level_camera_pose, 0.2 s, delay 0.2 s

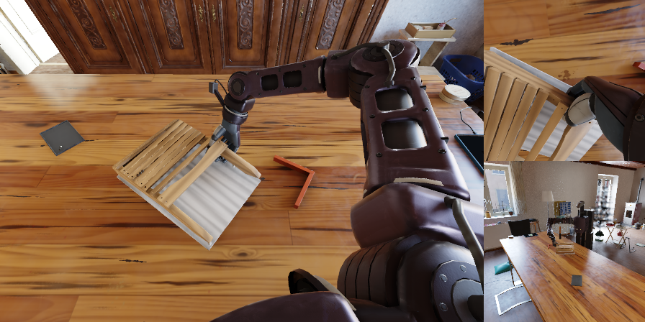R -89 451 367, -68 45 -58, 33 89 31, 0, tips 13 35 102, 18 48 106, 4 45 104, -11 55 102, -23 71 91. Base. Head -24 53. Camera 554, 0 80 60, 100 0 0
R478613342432545442533589531000t500500500i500500500m500500500r500500500l500500500 B500500500 E500500

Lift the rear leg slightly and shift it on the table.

R478613342431544442532590530000t501502500i499494498r500499500l499498501
